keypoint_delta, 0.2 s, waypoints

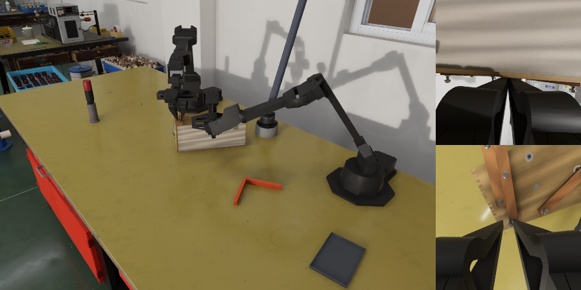R -144 515 1088, 1 100 -3, 99 -1 -12, 13. L -25 529 1113, -9 31 95, -99 1 -10, 0. Camera 664, 0 50 86, 100 -1 0

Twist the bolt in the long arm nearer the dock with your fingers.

R500498500503500512497499490 L500500500500500500500500500
